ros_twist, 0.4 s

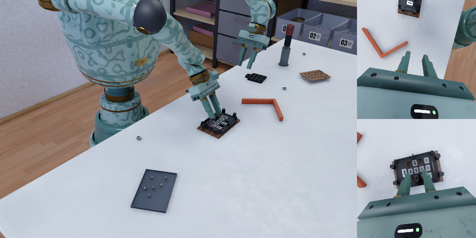R 449 66 803, 53 2 -85, 4 -100 0, 30. L 413 300 900, 0 -43 -90, -100 1 0, 32. Base. Camera 1016 -773 1446, -55 62 -55, 75 66 0

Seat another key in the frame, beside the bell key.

right_twist: {linear: {x: -0.002, y: 0.001, z: 0.006}, angular: {x: -0.02, y: 0.02, z: 0.02}}
right_gripper: {position: 0.023}
left_twist: {linear: {x: 0.000, y: 0.000, z: 0.000}, angular: {x: 0.00, y: 0.00, z: 0.00}}
left_gripper: {position: 0.032}
cmd_vel: {linear: {x: 0.000, y: 0.000}, angular: {z: 0.000}}
